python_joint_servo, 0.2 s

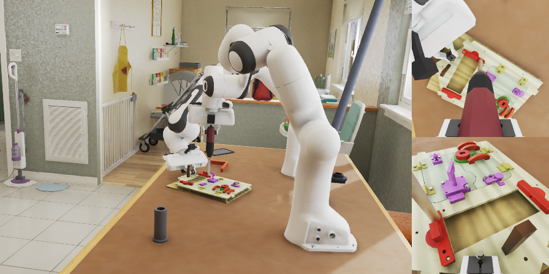R joints -12 49 27 107 34 66 38, 534 -109 38, -56 66 -50, 77 64 0, 2. L joints -4 28 58 112 -29 55 -15, 456 -100 232, 1 -2 -100, -99 -12 0, 34. Camera 208 1623 590, 15 -96 -22, -99 -16 4
right.servo_j([-0.213, 0.856, 0.469, 1.861, 0.589, 1.150, 0.657])
right.gripper.move(0.002)
left.servo_j([-0.069, 0.490, 1.017, 1.954, -0.503, 0.961, -0.263])
left.gripper.move(0.034)

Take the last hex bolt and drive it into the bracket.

right.servo_j([-0.212, 0.861, 0.467, 1.860, 0.587, 1.144, 0.655])
right.gripper.move(0.000)
left.servo_j([-0.079, 0.495, 1.025, 1.957, -0.511, 0.961, -0.312])
left.gripper.move(0.000)
